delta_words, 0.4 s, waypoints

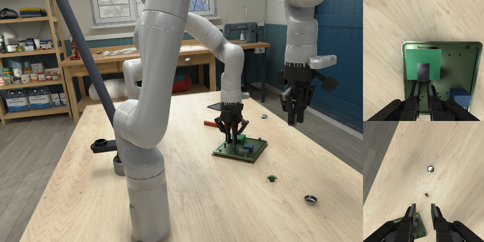R 291 285 760, 0 100 0, -78 0 -63, 30. L 157 457 1032, 0 100 0, 85 0 -52, 14. Camera 1265, -2 34 94, 100 7 0

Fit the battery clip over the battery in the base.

R right 0 L right 4 away 8 tipaway 0
